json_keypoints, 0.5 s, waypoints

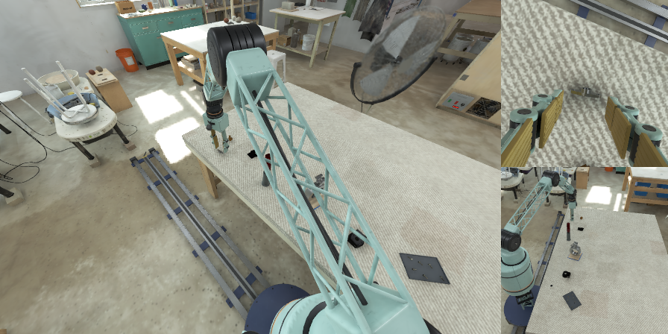R 819 583 41, 0 0 -100, 34 94 0, 62. Base. Head 12 50. Camera 56 226 820, 63 13 -77, 21 -98 0
{"arm": {"points": [819.0, 582.8, 160.9, 804.9, 543.9, 41.0, 832.8, 621.2, 40.8]}, "base": [0.0, 0.0, 0.000], "head": [0.210, 0.874]}

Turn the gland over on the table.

{"arm": {"points": [818.8, 581.4, 149.4, 803.6, 542.8, 29.5, 832.1, 619.8, 29.2]}, "base": [-0.2, -0.4, 0.001]}
